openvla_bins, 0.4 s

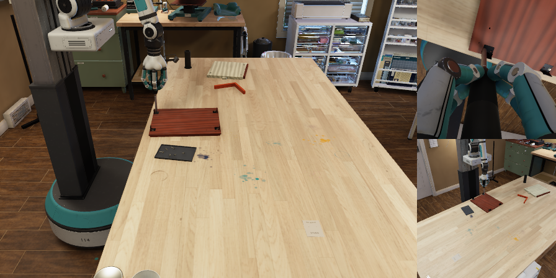R -241 -241 1565, -3 86 51, -56 41 -72, 24, tips 0 -18 145, 15 -4 146, 10 15 146, -14 20 146, -24 -7 146. Base. Camera 1505, 0 -86 -52

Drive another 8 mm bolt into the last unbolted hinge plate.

125 130 131 131 125 133 21 129 111 139 138 127 134 141 141 140 118 149 144 105 120 145 128 128 128
